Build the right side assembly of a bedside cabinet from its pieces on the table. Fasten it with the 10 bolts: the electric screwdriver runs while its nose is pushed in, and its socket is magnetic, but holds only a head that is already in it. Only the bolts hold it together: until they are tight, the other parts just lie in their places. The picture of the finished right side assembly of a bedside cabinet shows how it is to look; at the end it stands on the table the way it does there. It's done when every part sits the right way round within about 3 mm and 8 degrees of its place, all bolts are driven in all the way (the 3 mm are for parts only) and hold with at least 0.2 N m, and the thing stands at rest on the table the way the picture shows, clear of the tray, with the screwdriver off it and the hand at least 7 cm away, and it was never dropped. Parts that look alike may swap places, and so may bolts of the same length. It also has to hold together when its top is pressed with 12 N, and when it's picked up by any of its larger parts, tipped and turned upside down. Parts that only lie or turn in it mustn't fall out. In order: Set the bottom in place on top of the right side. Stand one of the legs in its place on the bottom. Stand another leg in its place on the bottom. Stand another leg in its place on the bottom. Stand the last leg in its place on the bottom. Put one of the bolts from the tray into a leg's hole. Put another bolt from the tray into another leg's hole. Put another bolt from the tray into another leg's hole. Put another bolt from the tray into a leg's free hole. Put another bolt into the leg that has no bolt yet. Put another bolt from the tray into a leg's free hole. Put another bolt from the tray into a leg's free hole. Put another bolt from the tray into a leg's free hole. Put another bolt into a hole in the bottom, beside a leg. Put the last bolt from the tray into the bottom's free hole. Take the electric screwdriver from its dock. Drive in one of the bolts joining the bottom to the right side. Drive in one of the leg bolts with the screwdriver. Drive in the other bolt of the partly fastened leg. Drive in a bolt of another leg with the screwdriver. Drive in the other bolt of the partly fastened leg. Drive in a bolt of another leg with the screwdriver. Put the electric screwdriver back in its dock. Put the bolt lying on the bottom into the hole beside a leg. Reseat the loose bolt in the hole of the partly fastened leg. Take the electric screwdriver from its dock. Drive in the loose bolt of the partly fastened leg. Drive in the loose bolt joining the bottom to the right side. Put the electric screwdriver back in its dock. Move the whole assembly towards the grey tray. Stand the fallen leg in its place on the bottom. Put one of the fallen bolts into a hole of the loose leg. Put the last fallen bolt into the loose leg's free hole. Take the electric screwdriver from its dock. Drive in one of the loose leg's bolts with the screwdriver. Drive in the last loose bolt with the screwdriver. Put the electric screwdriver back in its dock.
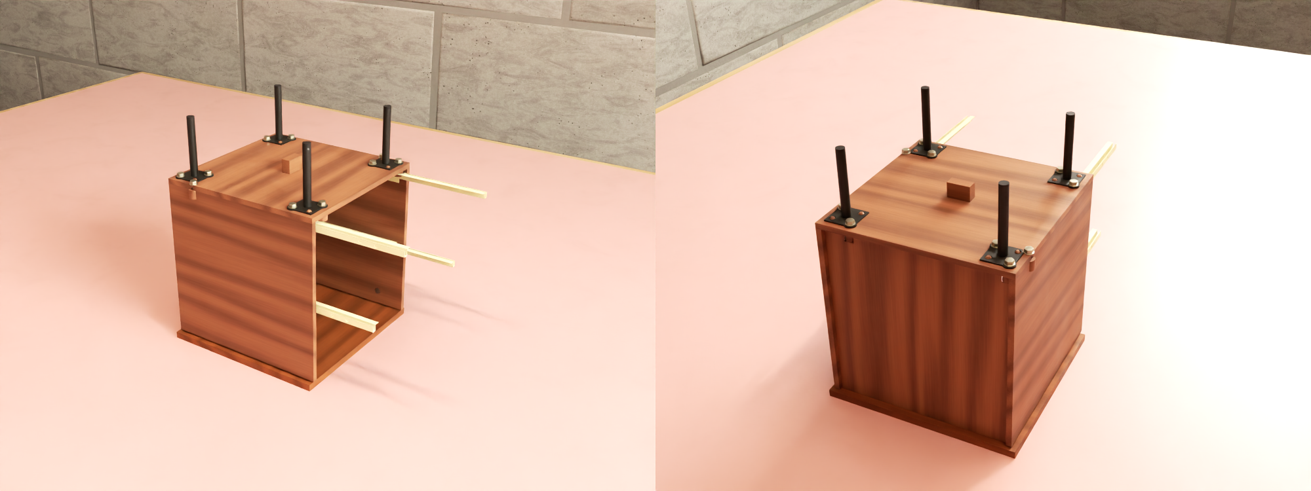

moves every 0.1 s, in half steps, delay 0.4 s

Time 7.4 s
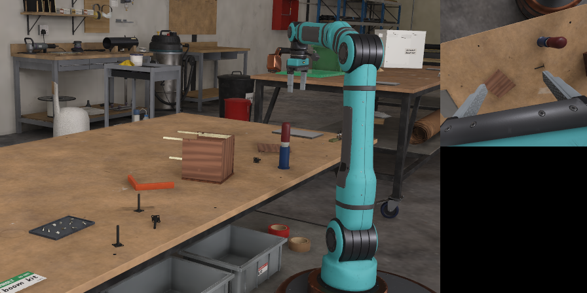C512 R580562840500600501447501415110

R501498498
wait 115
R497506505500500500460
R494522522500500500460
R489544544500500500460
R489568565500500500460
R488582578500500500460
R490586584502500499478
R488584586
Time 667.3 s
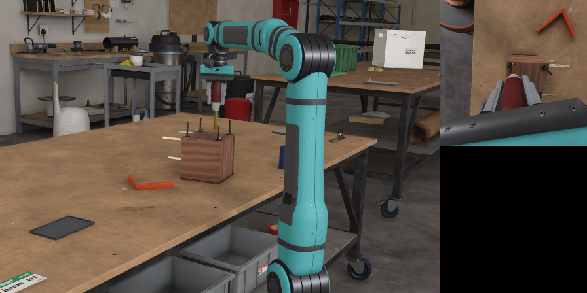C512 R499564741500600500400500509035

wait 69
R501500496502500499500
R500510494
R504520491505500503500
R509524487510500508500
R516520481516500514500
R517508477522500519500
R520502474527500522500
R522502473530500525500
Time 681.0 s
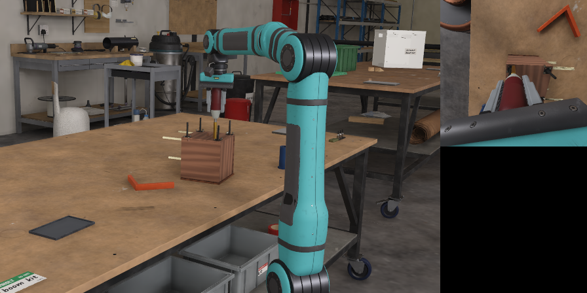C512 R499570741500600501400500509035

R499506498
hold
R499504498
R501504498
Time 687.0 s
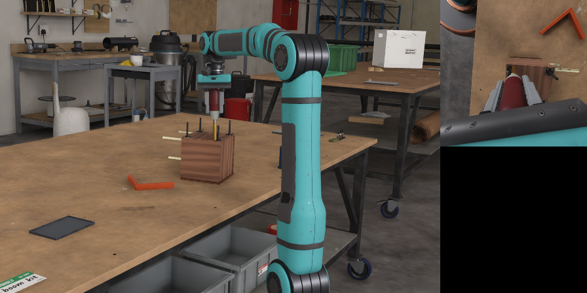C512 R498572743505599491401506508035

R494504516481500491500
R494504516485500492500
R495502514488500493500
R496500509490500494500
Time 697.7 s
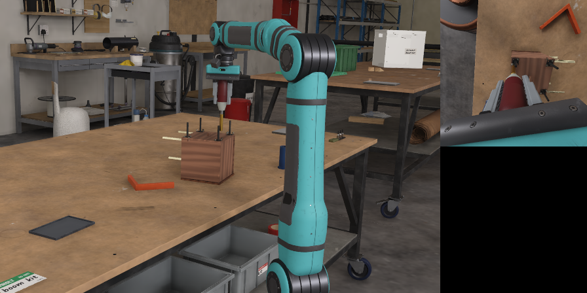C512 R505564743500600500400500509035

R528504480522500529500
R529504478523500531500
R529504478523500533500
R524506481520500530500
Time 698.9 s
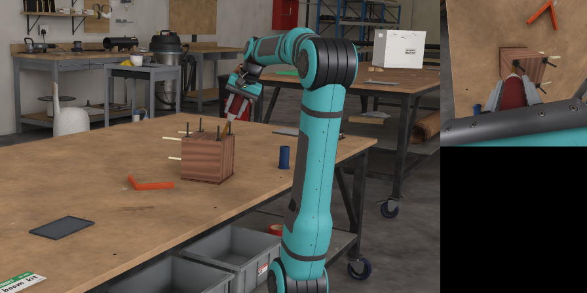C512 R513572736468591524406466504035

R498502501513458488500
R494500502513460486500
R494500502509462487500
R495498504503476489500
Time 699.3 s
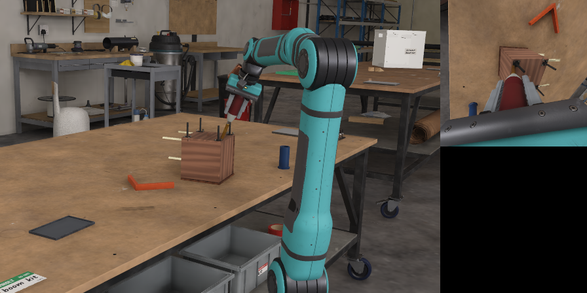C512 R513572736467591525405468495035

R495498504494500493500
R495500504487524499500
R496500501485538504500
R498500501486544508500
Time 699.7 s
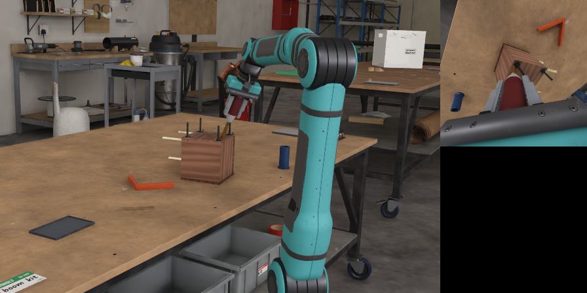C512 R512572737469592524407477470035

R499500498488544509500
R499500498488544509500
R499500498488544509500
R499500498486544510500
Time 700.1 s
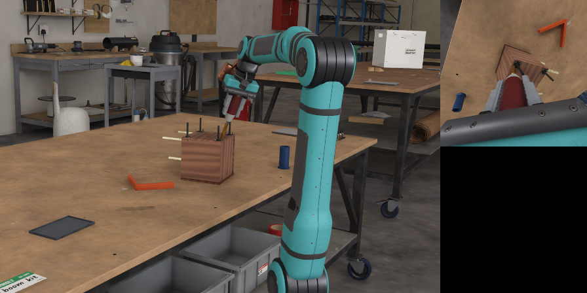C512 R512572738473594521405477477035

R501500498486546510500
R501500498486544510500
R501500496488544509500
R499500498486544510500
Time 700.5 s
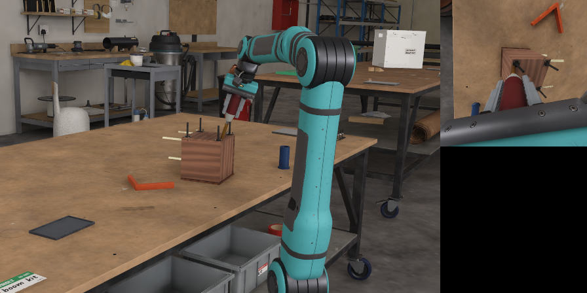C512 R512572738473594521404471504035

R499500498486544508500
R499500498487536506500
R498498499491516498500
R496496499496494493500
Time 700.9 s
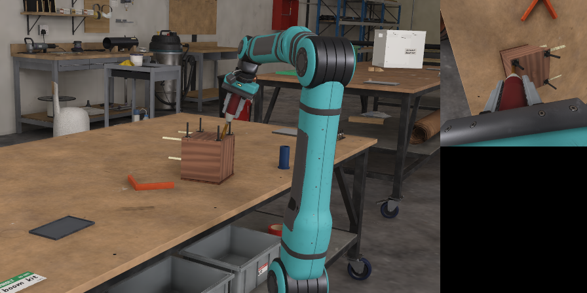C512 R512572738473594521411467531035

R492494502498478484500
R490494503497470482500
R487492506494468479500
R487492506492466479500
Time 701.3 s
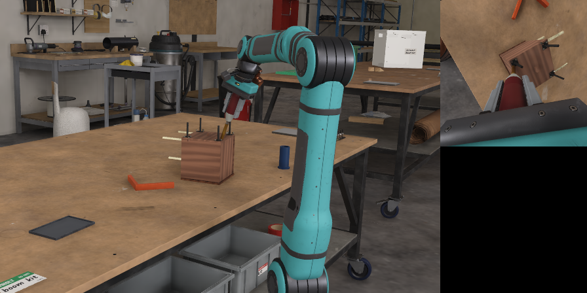C512 R512572738474594520421467551035

R486492508490466478500
R486494508490466478500
R486494508490468478500
R486494508488472480500
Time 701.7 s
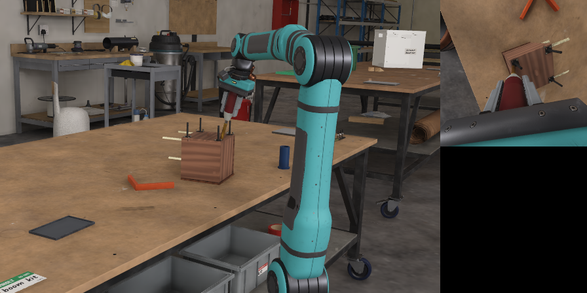C512 R510571739480597516411476539035

R488494508489476482500
R489494507490482486500
R495494504494490491500
hold
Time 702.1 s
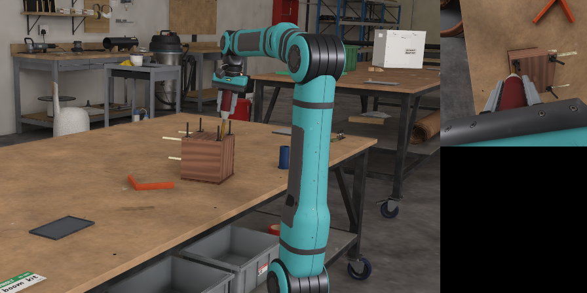C512 R507571741491599508403490521035

hold
hold
hold
hold
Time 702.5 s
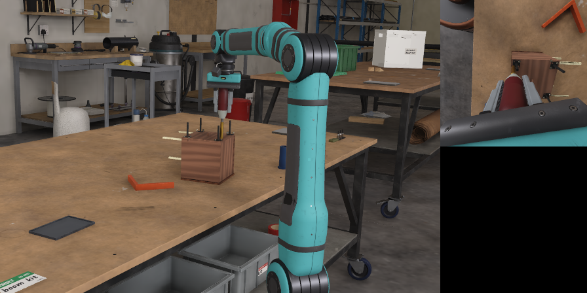C512 R505570742500600501400500509035

hold
hold
hold
hold
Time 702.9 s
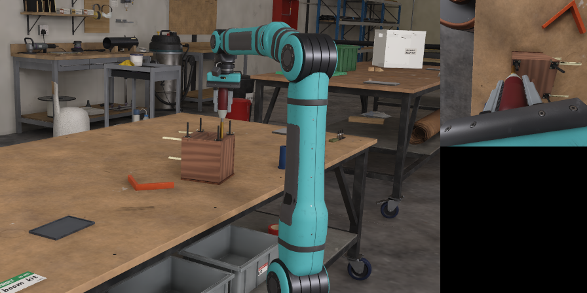C512 R505570742500600501400500509035

hold
hold
hold
hold
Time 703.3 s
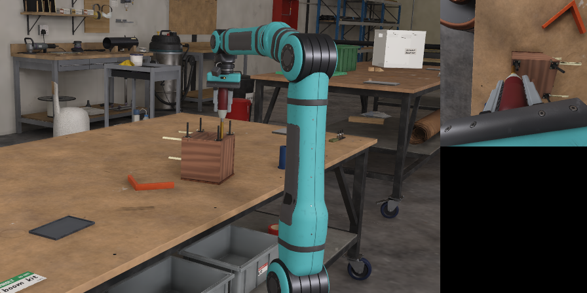C512 R505570742500600501400500509035

hold
hold
R501500498
R501504498
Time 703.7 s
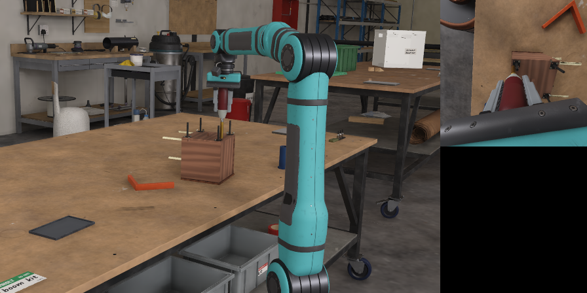C512 R505570742500600501400500509035

R501506498
R501504498499500498500
R501506498
hold
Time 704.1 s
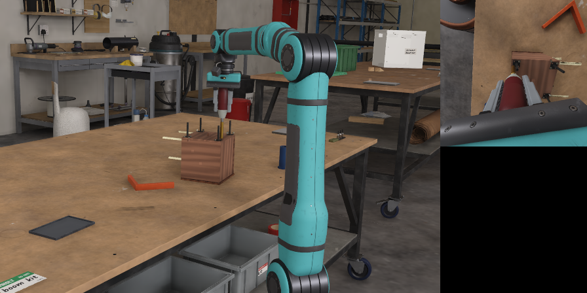C512 R505570742500600501400500509035

R503506497
hold
R503506497
R501506498
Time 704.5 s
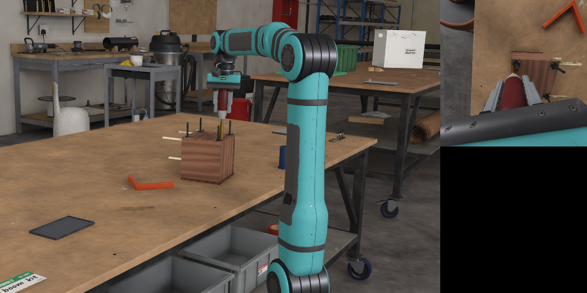C512 R505571742500600501400500509035

hold
R501506498
hold
R503506497
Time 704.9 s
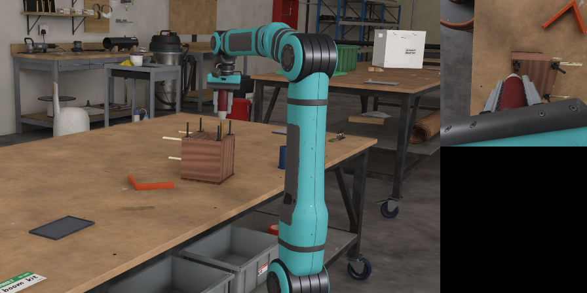C512 R505571742499600501400499509035

hold
hold
hold
hold
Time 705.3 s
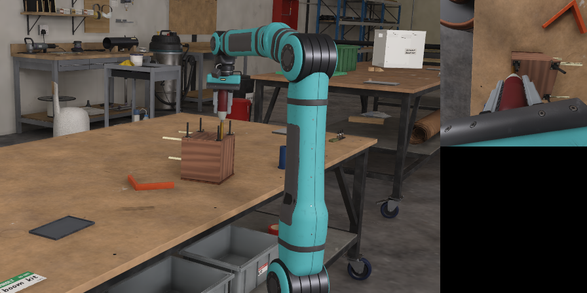C512 R505572742500600501400500509035

hold
hold
R501506498
R501508498
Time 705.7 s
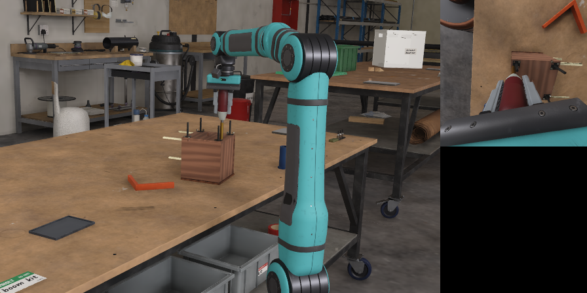C512 R505572742500600501400499509035

R501510498
R501512498
R501514498
R501516498
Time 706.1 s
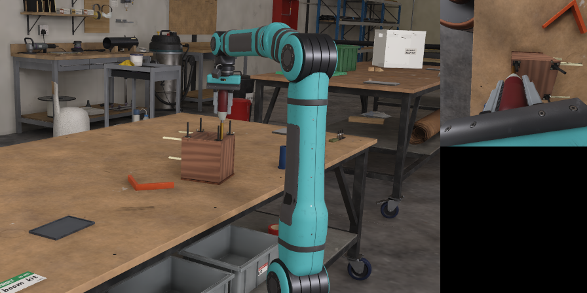C512 R505572742500600501400499509035

R501518498
R502520499
hold
R502520499
